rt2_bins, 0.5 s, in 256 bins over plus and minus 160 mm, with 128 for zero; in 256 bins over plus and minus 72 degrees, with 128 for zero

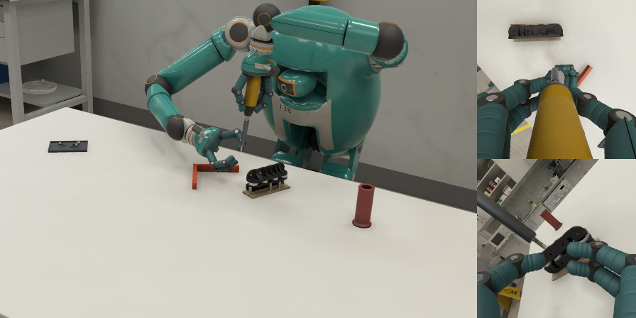R 495 -39 84, 26 96 -7, 69 -24 -68, 22, tips 0 -20 129, 12 19 131, -12 19 131. L 489 -19 227, 8 -11 -99, 84 -53 13, 23, tips 0 21 145, 12 -18 146, -12 -19 146. Base. Camera 2035 654 772, -84 -38 -38, -43 90 5

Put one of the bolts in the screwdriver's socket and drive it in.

0 128 128 128 128 128 128 211 128 128 128 128 128 128 128 128 128 105 190 124 137 132 135 238 128 128 128 128 128 128 128 128 128 128 128 128
